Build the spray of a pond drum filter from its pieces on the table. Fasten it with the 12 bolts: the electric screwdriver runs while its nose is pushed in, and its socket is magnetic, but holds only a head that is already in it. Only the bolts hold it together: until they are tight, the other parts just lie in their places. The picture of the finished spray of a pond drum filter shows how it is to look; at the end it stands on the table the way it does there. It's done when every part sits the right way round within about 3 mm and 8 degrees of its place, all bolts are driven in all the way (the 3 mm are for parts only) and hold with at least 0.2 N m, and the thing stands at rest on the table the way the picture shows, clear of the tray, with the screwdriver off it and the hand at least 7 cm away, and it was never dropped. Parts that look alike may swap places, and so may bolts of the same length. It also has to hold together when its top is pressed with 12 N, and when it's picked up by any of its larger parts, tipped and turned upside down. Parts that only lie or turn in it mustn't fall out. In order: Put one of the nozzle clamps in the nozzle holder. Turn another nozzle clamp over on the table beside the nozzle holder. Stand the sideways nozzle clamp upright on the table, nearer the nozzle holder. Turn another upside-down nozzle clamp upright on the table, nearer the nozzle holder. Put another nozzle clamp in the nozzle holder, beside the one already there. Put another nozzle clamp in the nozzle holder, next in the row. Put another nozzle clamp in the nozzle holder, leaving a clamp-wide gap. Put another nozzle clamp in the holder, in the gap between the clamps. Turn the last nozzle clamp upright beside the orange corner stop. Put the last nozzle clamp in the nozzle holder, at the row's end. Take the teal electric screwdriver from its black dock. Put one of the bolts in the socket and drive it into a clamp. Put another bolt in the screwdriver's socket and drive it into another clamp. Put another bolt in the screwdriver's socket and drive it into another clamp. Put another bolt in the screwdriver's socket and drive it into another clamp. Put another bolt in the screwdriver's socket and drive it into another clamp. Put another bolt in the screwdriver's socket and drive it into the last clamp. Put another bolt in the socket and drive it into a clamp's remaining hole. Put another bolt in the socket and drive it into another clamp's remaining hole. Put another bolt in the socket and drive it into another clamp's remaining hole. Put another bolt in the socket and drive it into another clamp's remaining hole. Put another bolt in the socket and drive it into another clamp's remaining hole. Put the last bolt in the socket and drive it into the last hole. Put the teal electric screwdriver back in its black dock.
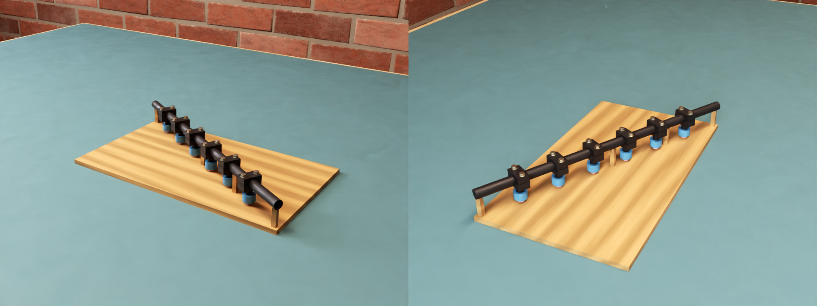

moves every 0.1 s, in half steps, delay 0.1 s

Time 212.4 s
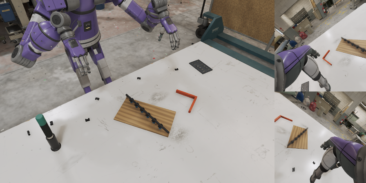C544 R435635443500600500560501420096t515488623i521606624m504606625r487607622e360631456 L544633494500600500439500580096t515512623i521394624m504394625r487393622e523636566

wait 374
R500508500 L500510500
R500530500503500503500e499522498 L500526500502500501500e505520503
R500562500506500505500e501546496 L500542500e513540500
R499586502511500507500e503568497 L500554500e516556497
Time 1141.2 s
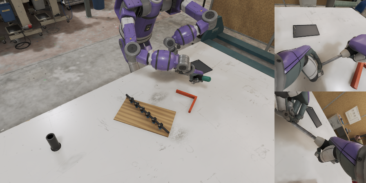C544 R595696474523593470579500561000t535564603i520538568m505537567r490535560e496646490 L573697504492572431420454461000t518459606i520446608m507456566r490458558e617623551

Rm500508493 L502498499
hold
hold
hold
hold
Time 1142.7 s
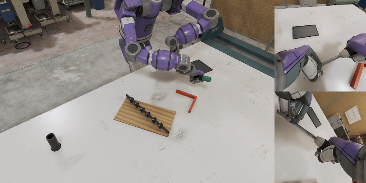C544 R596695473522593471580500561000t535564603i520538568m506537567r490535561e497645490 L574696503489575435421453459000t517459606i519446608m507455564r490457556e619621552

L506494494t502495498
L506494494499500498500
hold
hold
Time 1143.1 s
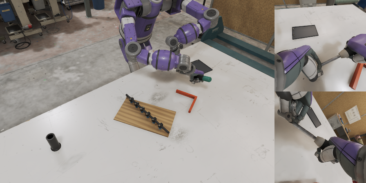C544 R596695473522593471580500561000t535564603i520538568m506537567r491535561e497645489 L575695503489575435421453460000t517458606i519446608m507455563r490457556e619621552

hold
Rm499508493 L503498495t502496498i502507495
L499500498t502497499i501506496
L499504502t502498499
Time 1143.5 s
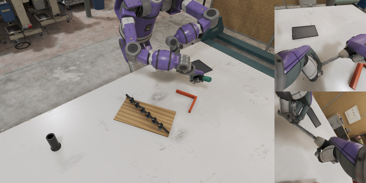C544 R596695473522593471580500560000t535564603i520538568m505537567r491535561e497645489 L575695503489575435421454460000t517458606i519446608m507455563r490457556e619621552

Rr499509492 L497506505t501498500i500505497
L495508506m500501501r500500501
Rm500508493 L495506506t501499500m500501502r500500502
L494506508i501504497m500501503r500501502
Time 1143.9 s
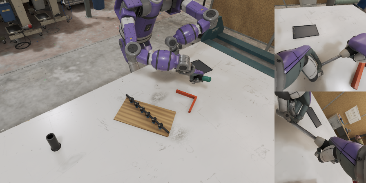C544 R595696474522593471579500561000t535564603i520537568m505537567r491534560e497646490 L574696504490575435421454460000t517459606i519446608m507455563r490457556e619622551

L493506511r500501502
Ri501509490 L491508511i501503498
L491508513m499500501r500500501
L491506513m499500501r500500501
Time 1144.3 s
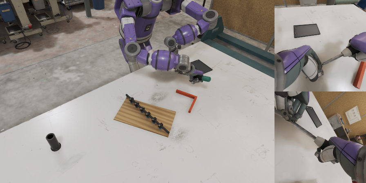C544 R595696474523593470579500561000t535564603i520538568m505537567r490534560e496646490 L573698505489575435421454460000t518459607i519446608m507456566r490458559e618623551

L494504508m500500501
Rm501508493 Lt500498499i500501500m500500501
L500502500m500500501r500500501
Rr499510493
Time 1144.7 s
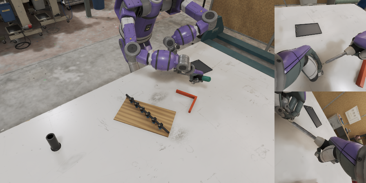C544 R595696474523593470579500561000t535564603i520538568m506537567r491534560e496646490 L571699507489575435421454460000t518458606i520448607m506456567r490458560e618624551

hold
Rm500508493 Lt500498499
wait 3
Rm499508493 Lm500500501
hold
hold
Ri500508489
hold
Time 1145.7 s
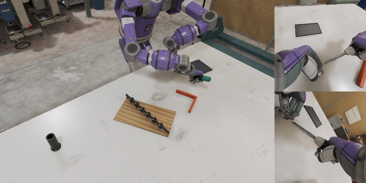C544 R595696474523593470579500561000t535564603i520538568m505537567r490535561e496646490 L572699507489575435421454460000t518458606i519448607m506456568r490458560e618624551

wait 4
Ri501509489
Rm501508493
hold
hold
hold
Ri502508489
hold
Rm500508493
hold
hold
hold
Rm499508493
hold
hold
Ri501509489
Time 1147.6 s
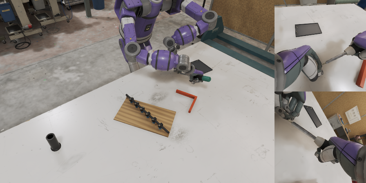C544 R595696474523593470579500561000t535564603i520538568m505537567r490535561e496646490 L572699507489575435421454460000t518458606i519448607m506456568r490458560e618624551

hold
R500496500
R503494495 L499496504t500501499i500499500m500500502r500501502
R502490487498502501500m500508493 L501490510501498502500t500505500i499495500r500501504
R495484476494504500500 L505486517502494501500t500507500i499493500m500500502r500501505
R481476466489508499500 L511488524505488503500m500500502
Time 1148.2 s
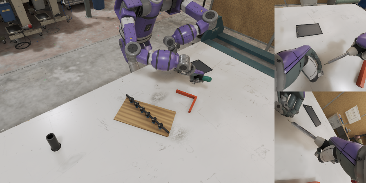C544 R596695472522592469580501560000t535564603i520538568m505537567r490535561e497645489 L572697508489575435422453459000t518461606i519445607m506456570r490459563e618624551

R462470459483516499500i501509489r500510492 L516490526508482506500m500500502
R444466454477520499500e437476486 L521494529511476509500t500502500m500500502
R432466450472522498500 L526498530513470509500m500500502
R428466449472522498500 L527502527513468509500m500500502
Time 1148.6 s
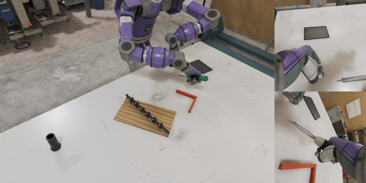C544 R586688462518586453586508550000t535564603i520538568m505537567r491535560e488642487 L576696514495579439431453445002t518465606i518441607m506456572r490460566e622623554

R428466449472524498500 L527502525514468510500
R427464447470526499500m501508493 L529502527514468510500
R428466449470524499500 L529502527514468510500
R430466450470524499500 L529502525514468510500
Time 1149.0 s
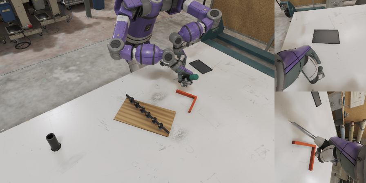C544 R571681450510574433594516531000t535564603i520538568m506537567r491535560e473639487 L582696520503585447450455426002t518466606i518440607m506456574r490460566e626624559

R430468448471524501500 L529502525514468510500
R430468448473524500500r499510493 L529502527514468510500
R432466448472524498500 L527502527513468509500
R429466446470524499500m499508493 L527500527513468509500e518496526
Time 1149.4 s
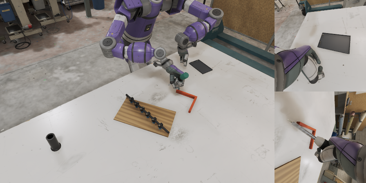C544 R555673439497558419598519511000t535564603i520538568m506537567r491534560e463638490 L589697526508590457472460412002t518466606i518440607m506456574r490460566e631625565

R429466446470524499500i500508489 L529500527514468510500
R431466446470524499500e468492512 L531502526514468510500
R431466446470524499500 L531502526516468510500
R432466448470524499500r499510493 L529502527514468510500
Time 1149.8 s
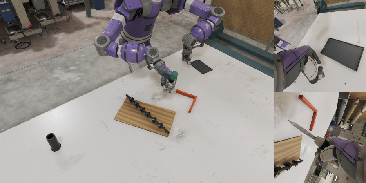C544 R540665427483539409598518489000t535564603i520538568m505537567r491535560e454637493 L595698532510594468497468405002t518466606i518440607m506456574r490460566e635625571

R430468448472524498500 L529502527514468510500
R429468446470524499500 L529502527514468510500
R431468446470524499500 L530502524514470510500
R433470445472524498500i501509489e491500505 L532502524514468510500
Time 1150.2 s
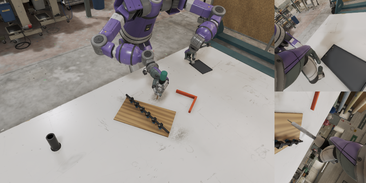C544 R524658415467519407594512469000t535564603i520538568m505537567r491535560e449637496 L601698538509598480522479405002t518466606i518440607m506456574r490460566e639626578

R442476453476522497500 L530502524513468509500
R453488464480518498500 L529504527513468509500
R468502476487510500500 L530504529514468510500
R484510488494506500500 L529502527514470510500
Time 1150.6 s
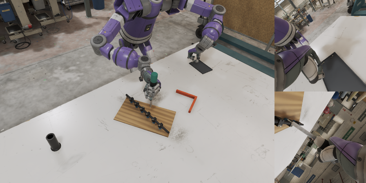C544 R512654406454505411589505455000t535564603i520538568m505537567r491535560e448638497 L607699544505600492545490411002t518466606i518440607m506456574r490460566e641627586

R494512495 L528502523513472509500e508496525
R500508500500500500500 L523502520511476507500
R500504500 L517500514507484504500
Ri502509490m501508493 L509500510505490503500
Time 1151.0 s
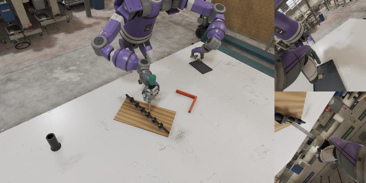C544 R511656405453502412588504454000t535564603i520538568m505537567r491535560e449639497 L613699549499600501561501421002t518466606i518440607m506456574r490460566e643627592

L506500505
hold
Rr498510493 L500500500
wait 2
Rm499508493
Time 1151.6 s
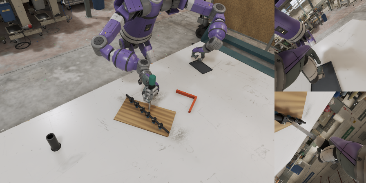C544 R511656405453502412588504454000t535564603i520538568m506537567r490535560e449639497 L613699550499600502564503423002t518466606i518440607m506456574r490460566e643627593

Rr499510493
hold
Ri501508489
hold
Rr500510493
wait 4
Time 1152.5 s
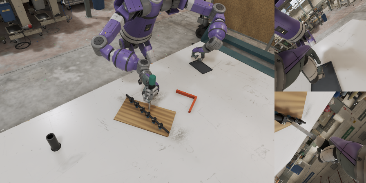C544 R511656405453502412588504454000t535564603i520538568m505537567r491535560e449639497 L613699550499600502564503423002t518466606i518440607m506456574r490460566e643627593

hold
hold
Ri500509489
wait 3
R502500499m501508494
R503504497
R503508497i501509490
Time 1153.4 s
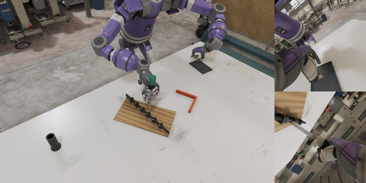C544 R511656405453502412588504454000t535564603i520538568m506537567r491535560e449640497 L613699550499600502564503423002t518466606i518440607m506456574r490460566e643627593

R502508499r499510493
R500506500
R500506500m500508493
R500504500
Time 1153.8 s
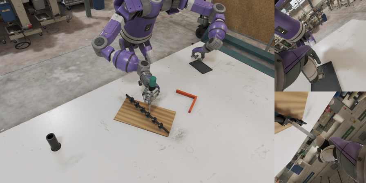C544 R511658405453502412588504453000t535564603i520538568m506537567r491535561e450641497 L613699550499600502564503423002t518466606i518440607m506456574r490460566e643627593

hold
Ri502508489m499508493
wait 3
R500502500
R500506500
R500506500
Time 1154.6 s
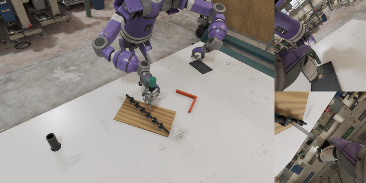C544 R511658405453502412588504454000t535564603i520538568m505537567r491535561e450641497 L613699550499600502564503423002t518466606i518440607m506456574r490460566e643627593

R500506500
R498504501i501508489
R498504499m500508493
R498504499
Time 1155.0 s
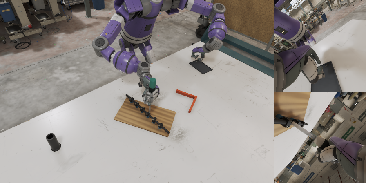C544 R511660405453502412588504454000t535564603i520538568m505537567r491535561e450641497 L613699550499600502564503423002t518466606i518440607m506456574r490460566e643627593

R499506498
R499508498
R499510498500500500500
R499510498
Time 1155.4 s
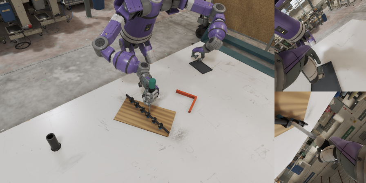C544 R511660404453503412588504454000t535564603i520538567m505537567r491535561e450642497 L613699550499600502564503423002t518466606i518440607m506456574r490460566e643627593

R499512498i500509490
Rr499509492
hold
Rm501508493
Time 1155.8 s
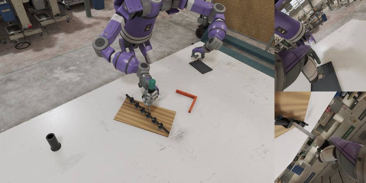C544 R511661404453504412589503454000t535564603i519538568m505537567r490535561e450642497 L613699550499600502564503423002t518466606i518440607m506456574r490460566e643627593

hold
R500508500i501509490
hold
Ri502509490
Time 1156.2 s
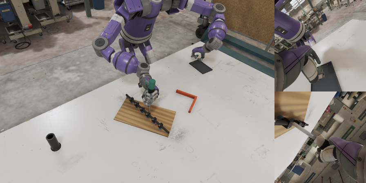C544 R511661404454504412589503454000t535564603i519538567m506537567r490535560e450642497 L613699550499600502564503423002t518466606i518440607m506456574r490460566e643627593

hold
R500510500m500508493
hold
hold
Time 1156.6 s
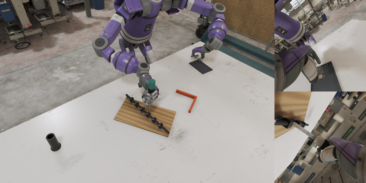C544 R511661404454504411589503454000t535564603i520538567m506537567r490535560e450642497 L613699550499600502564503423002t518466606i518440607m506456574r490460566e643627593

hold
hold
hold
hold
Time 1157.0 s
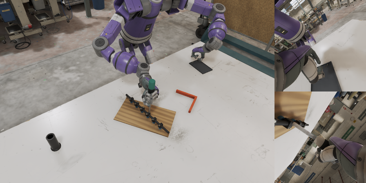C544 R511662404454504411589503454000t535564603i520538567m506537567r490535560e450642497 L613699550499600502564503423002t518466606i518440607m506456574r490460566e643627593

hold
hold
R500510500m499508494
hold
